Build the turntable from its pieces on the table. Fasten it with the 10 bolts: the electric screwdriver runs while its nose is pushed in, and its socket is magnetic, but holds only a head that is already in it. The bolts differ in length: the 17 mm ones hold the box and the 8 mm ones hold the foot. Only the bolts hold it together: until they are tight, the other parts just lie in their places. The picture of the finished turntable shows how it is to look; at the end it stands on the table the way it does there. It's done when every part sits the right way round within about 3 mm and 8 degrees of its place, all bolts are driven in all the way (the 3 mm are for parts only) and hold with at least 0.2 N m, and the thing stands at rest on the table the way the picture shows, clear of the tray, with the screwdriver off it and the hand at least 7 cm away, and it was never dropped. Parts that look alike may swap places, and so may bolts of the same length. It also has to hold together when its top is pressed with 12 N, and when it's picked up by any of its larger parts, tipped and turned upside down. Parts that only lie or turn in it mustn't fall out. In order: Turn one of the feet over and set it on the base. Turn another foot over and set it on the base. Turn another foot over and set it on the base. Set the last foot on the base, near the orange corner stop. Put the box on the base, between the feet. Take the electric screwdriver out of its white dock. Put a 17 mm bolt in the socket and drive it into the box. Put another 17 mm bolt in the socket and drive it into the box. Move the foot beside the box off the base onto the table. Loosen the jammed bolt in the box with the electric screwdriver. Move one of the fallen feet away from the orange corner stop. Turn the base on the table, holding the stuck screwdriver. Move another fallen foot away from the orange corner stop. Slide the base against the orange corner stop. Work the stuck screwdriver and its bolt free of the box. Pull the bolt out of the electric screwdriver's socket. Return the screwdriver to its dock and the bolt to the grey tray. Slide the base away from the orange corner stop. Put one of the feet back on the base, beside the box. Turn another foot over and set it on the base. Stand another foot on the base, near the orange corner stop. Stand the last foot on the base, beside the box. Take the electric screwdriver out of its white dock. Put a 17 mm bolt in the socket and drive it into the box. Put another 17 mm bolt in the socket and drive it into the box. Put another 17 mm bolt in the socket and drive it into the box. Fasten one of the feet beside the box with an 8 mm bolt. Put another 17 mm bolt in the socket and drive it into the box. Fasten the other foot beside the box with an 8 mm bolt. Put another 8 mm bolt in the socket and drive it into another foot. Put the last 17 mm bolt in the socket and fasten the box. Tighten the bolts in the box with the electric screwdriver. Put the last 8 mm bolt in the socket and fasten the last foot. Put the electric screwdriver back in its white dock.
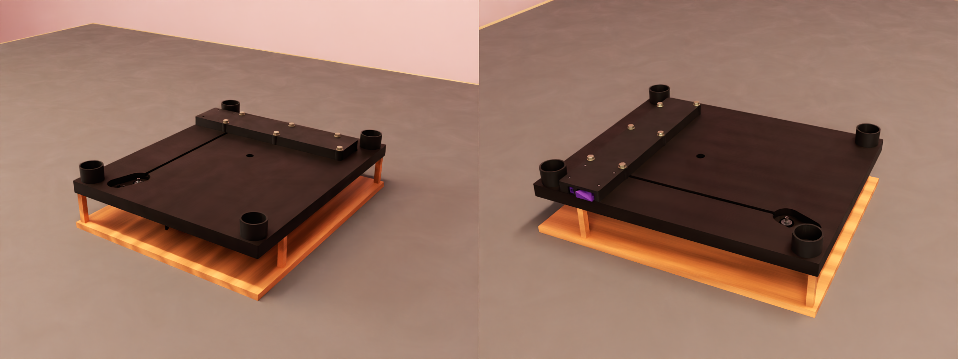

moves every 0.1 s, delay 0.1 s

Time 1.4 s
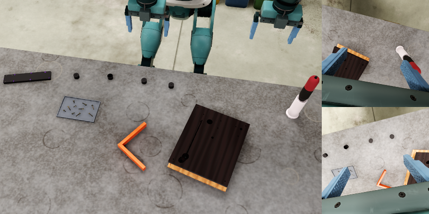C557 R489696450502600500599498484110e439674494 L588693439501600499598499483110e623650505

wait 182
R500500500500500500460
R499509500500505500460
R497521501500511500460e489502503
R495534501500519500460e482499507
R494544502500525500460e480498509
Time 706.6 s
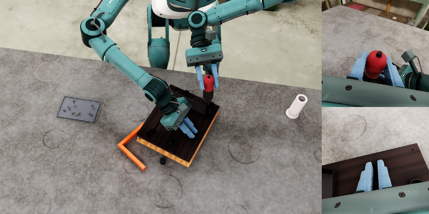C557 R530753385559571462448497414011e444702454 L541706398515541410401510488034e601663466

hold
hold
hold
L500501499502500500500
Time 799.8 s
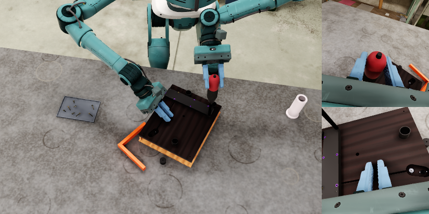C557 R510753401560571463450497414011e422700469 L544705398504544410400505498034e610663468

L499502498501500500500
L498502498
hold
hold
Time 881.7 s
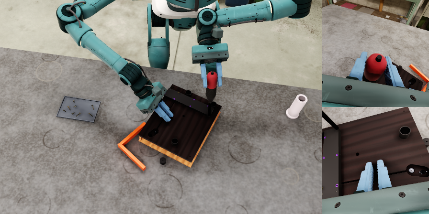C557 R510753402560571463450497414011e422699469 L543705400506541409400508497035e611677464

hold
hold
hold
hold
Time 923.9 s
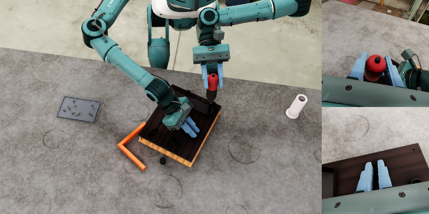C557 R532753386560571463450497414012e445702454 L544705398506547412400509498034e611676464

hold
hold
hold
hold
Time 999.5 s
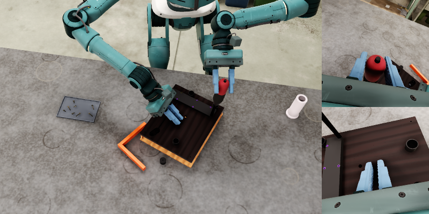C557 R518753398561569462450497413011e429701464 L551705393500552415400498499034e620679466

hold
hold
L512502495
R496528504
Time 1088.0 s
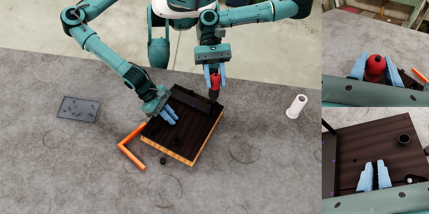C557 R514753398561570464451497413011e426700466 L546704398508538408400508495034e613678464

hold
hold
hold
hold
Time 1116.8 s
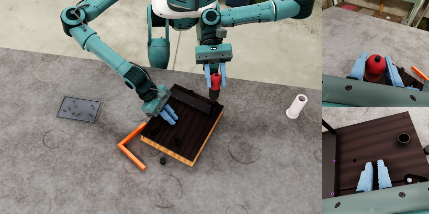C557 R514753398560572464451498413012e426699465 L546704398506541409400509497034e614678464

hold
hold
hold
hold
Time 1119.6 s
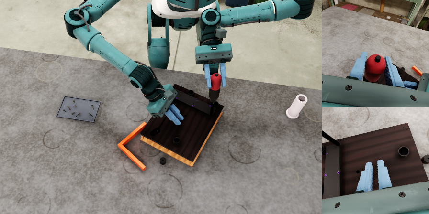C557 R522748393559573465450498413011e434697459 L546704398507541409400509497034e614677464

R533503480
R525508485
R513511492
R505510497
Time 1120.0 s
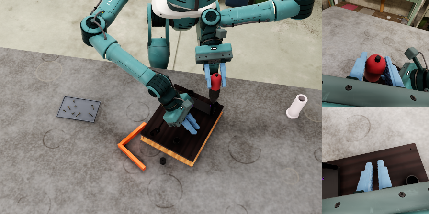C557 R533751386558574465449498414011e446699453 L546704398507541409400509497034e614677464

R502508499
R500507500
R499506500
R499506500
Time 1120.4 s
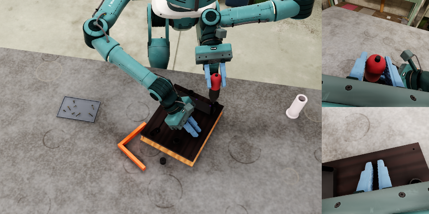C557 R534753386558573464449498414011e447701453 L546704398507541409400509497034e614678464

R499507501
hold
hold
hold
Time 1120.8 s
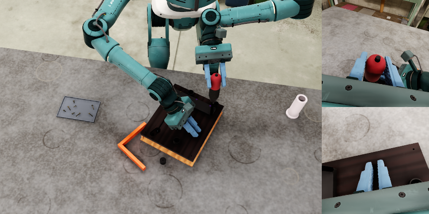C557 R534753386559572464449498414011e446701453 L546704398507541409400509497034e614678464

hold
hold
hold
hold
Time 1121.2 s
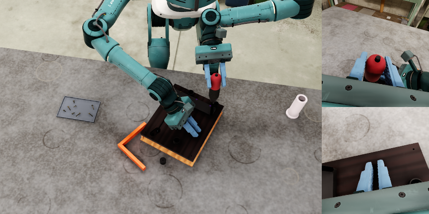C557 R534753386559572464449498414011e446701453 L546704398507541409400509497034e614678464

hold
hold
hold
hold
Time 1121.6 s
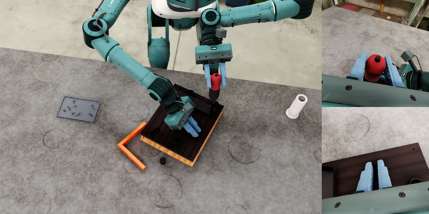C557 R534753386559572464449498414011e446701453 L546704398507541409400509497034e614678464

R499508501
R499509501
R499510501 L503502499
R499511501
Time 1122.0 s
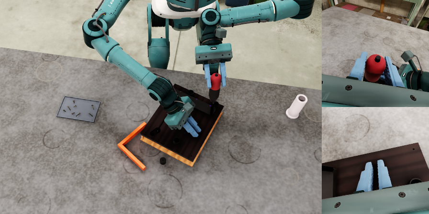C557 R534753386559572463449498414011e446701453 L546704398507541409400509497034e614678464

R499512501
R499513502
hold
hold
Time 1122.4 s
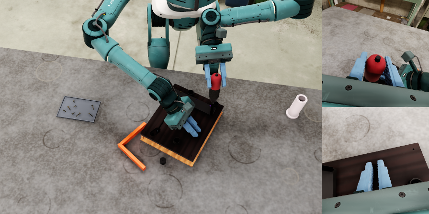C557 R534753386559572463449498414011e446701454 L546704398507541409400509497034e614678464

L502502499
hold
hold
hold
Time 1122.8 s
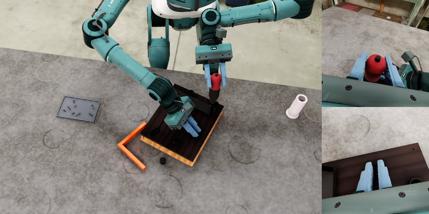C557 R534753386559572463449498414011e446701454 L546704398507541409400509497034e614678464

hold
hold
hold
hold
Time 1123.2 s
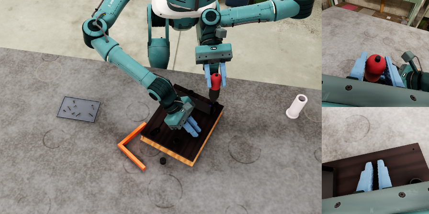C557 R534753386559572463449498414011e446701454 L546704398507541409400509497034e614678464

hold
R499514501 L501502499
L500502499
R499515501 L499502499
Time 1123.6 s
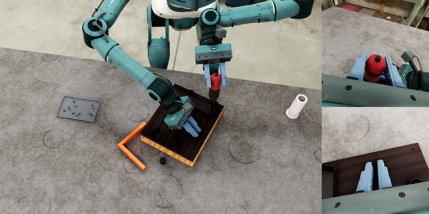C557 R534753386559572463449498414011e446701454 L546704398507541409400509496034e614678464

L499502499501500497500
R499516502 Le497495500
R500516502
hold
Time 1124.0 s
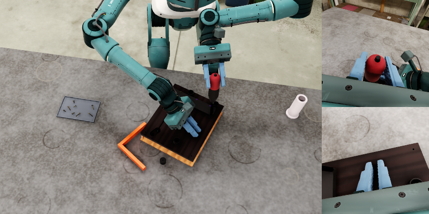C557 R534753386559571463449498414011e446701454 L545704398507541409401510497034e613677464

hold
hold
hold
hold
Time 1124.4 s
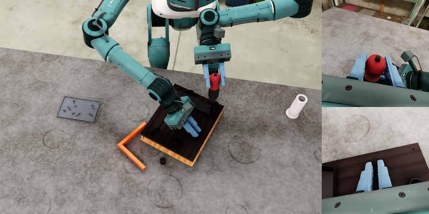C557 R534753386559571463449497414011e446701454 L545704398507541409401510497034e613677464

hold
hold
hold
hold
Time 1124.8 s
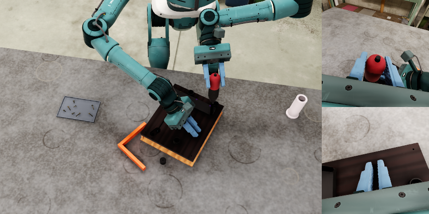C557 R534753386559571463449497414011e446701454 L545704398507541409401510497034e613677464

hold
hold
L499502499
R499517502 L498502499
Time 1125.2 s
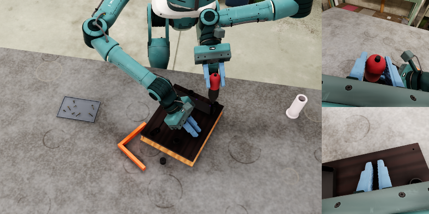C557 R534753386559572463449497414011e446701454 L545704398508541409401510496034e612677464

L498502499500500498500
L497502499500500498500
hold
R499518502
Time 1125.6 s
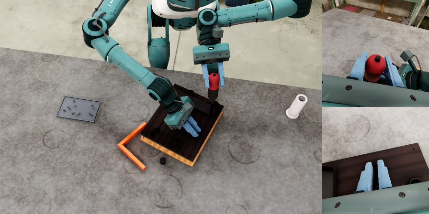C557 R534753386559571463449497414011e446701454 L544704398508540409401512496034e611676464

hold
hold
hold
hold
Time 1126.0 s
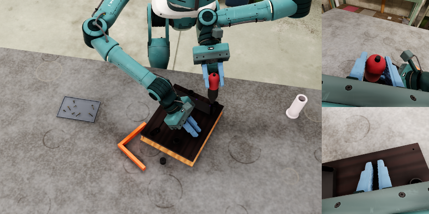C557 R534753386559571463449497414011e446701454 L544704398508540409401512496034e611676464

hold
hold
hold
hold
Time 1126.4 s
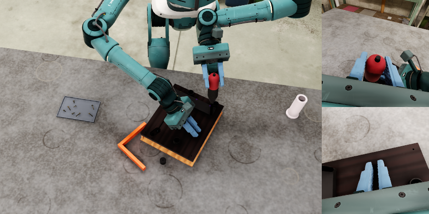C557 R534753386559571463449497414011e446701454 L544704398508540409401512496034e611676464

hold
hold
L498502498
L497501499
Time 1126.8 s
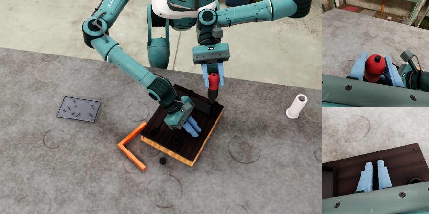C557 R534753386559571463449497414011e446701454 L544704398508540409401512496034e611676464

L496501499500500499500
L495501499500500499500
L495501499
hold
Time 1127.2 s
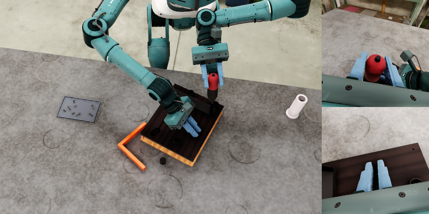C557 R534753386559571463449497414011e446701454 L544704398510540409401513495034e610676463

hold
hold
hold
hold
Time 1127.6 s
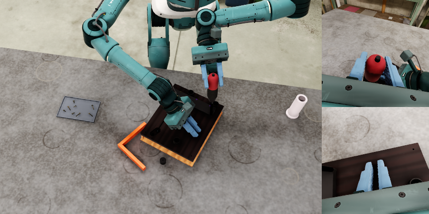C557 R534753386559571463449497414011e446701454 L544704398510540409401513495034e610676463

hold
hold
hold
hold
hold
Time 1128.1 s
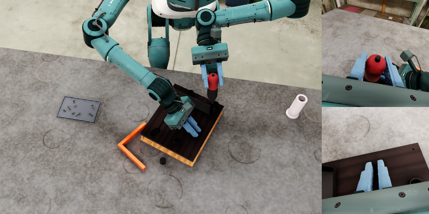C557 R534753386559571463449497414011e446701454 L544704398510540409401513495034e610676463

hold
hold
L495501499499501499500
L494502499
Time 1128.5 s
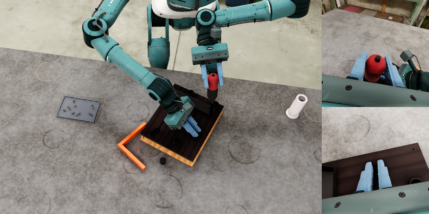C557 R534753386559571463449497414011e446701454 L544704398510540409401513495034e610676463

L493502498
L492502498499501499500
hold
hold
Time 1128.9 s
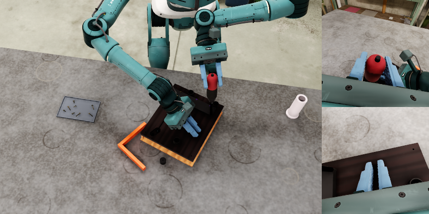C557 R534753386559571463449497414011e446701454 L543704398511540409401514495034e608676463

hold
hold
hold
hold
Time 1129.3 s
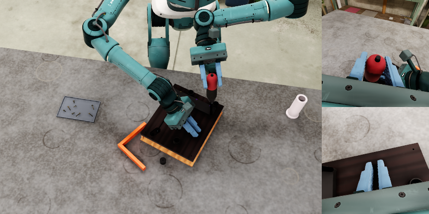C557 R534753386559571463449497414011e446701454 L543704398511540409401514495034e609676463

hold
hold
L494502499
hold
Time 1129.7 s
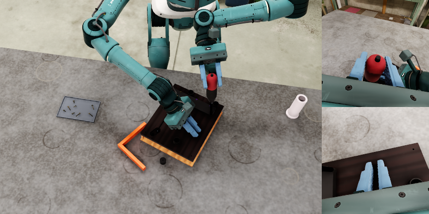C557 R534753386559571463449497414011e446701454 L543704398511540409401514495034e608676463

hold
hold
hold
L493502498
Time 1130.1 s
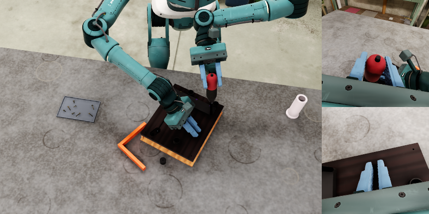C557 R534753386559571463449497414011e446701454 L543704398511540409401514495034e608676463

L492502498499502499500
L491502499
L491502499
L491502498
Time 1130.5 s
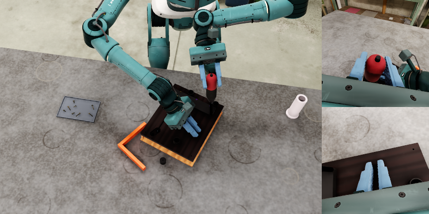C557 R534753386559571463449497414011e446701454 L543704398511539409401515495034e608676463

hold
hold
hold
L492502499
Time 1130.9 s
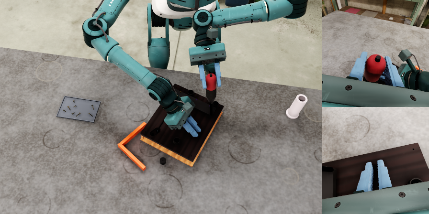C557 R534753386559571463449497414011e446701454 L542704398511539409401515495034e608676463

hold
hold
hold
hold
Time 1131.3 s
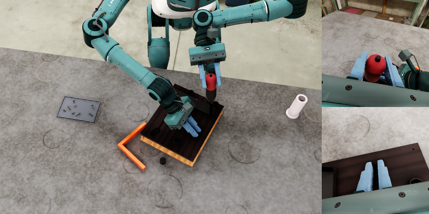C557 R534753386559571463449497414011e446701454 L542704398511539409401515495034e608676463

hold
hold
hold
hold
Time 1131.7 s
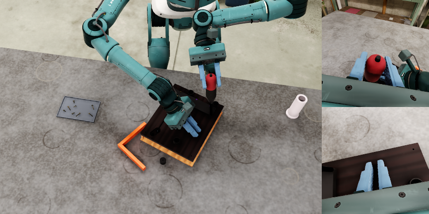C557 R534753386559571463449497414011e446701454 L542704398511539409401515495034e608676463

L490502499500501499500
L489502499
L489502499500502499500
L488502499
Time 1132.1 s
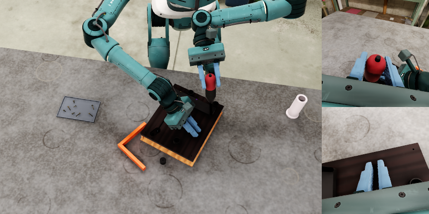C557 R534753386559571463449497414011e446701454 L542704398512539409402516494034e606676462

hold
hold
hold
hold
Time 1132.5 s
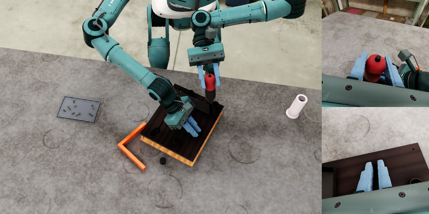C557 R534753386559571463449497414011e446701454 L542704398512539409402517494034e606676462

hold
hold
hold
hold
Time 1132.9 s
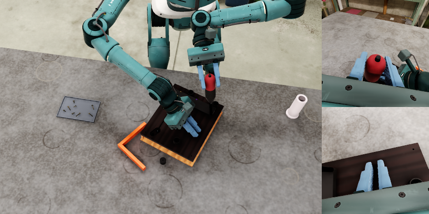C557 R534753386559571463449497414011e446701454 L542704398512539409402517494034e606676462

hold
hold
hold
hold
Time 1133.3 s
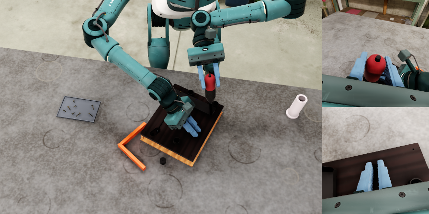C557 R534753386559571463449497414011e446701454 L542704398512539409402517494034e606676462

hold
L488503500501502499500
L487503500
L486503500
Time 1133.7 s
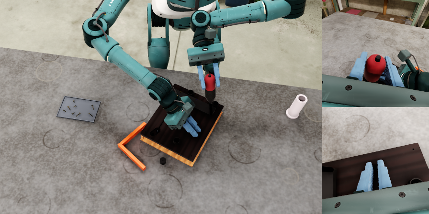C557 R534753386559572463449497414011e446701454 L541704398513539409402517494034e605676462

L487503500501503499500
L487503500
R500518501
hold
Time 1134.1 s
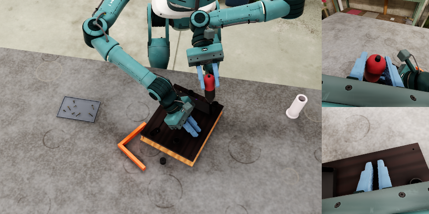C557 R534753386559572463449497414011e446701454 L541704398513539409402518494034e605676462

hold
hold
hold
hold
